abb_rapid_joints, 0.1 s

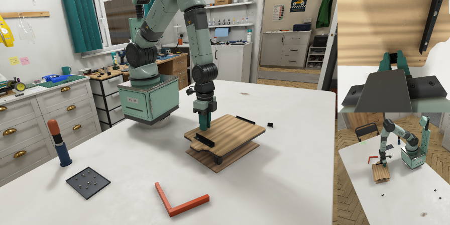R joints 6 40 -4 127 10 13 -13, 366 -87 104, 0 0 -100, -10 -99 0, 19. Camera 717 -763 517, -57 71 -41, 80 59 -8
MoveAbsJ [5.7,40.1,-3.6,127.4,10.3,12.9,-12.7], vmax, fine, tool0;
g_MoveTo 18.7;

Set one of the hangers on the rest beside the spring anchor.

MoveAbsJ [7.7,37.3,-4.6,128.1,10.4,15.0,-12.6], vmax, fine, tool0;
g_MoveTo 0.3;
